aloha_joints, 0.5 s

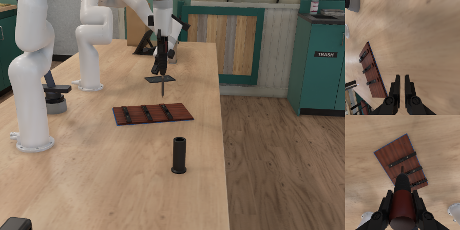R joints 3 12 42 96 -9 75 55, 460 15 288, 1 0 -100, -14 -99 0, 34. L joints -99 44 80 131 -13 71 -18, 386 368 103, -30 -59 -75, 15 75 -64, 8. Camera 629 -1479 593, -8 93 -37, 100 9 2
[-1.732, 0.774, 1.402, 2.293, -0.229, 1.238, -0.317, 0.09, 0.052, 0.213, 0.742, 1.667, -0.156, 1.313, 0.957, 0.39]

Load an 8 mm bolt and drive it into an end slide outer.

[-2.188, 0.936, 1.591, 2.402, -0.620, 1.216, -1.035, 0.10, -0.030, 0.200, 0.692, 1.776, -0.144, 1.208, 0.838, 0.00]
